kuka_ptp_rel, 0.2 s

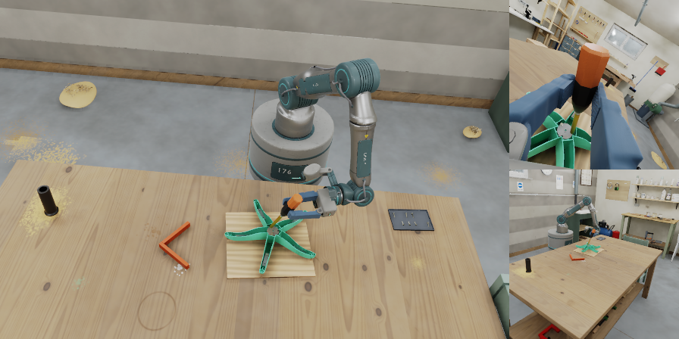R joints -26 45 117 -82 93 -33, 529 -26 191, 31 -95 1, -92 -29 27, 31. Torso joints 110. Base. Camera 1503 -128 1283, -71 -1 -70, -6 100 6

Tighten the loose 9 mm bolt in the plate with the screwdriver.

PTP_REL {A1 -0.03, A2 -0.90, A3 -0.02, A4 -0.03, A5 0.16, A6 -0.90}
GRIP(21.8)
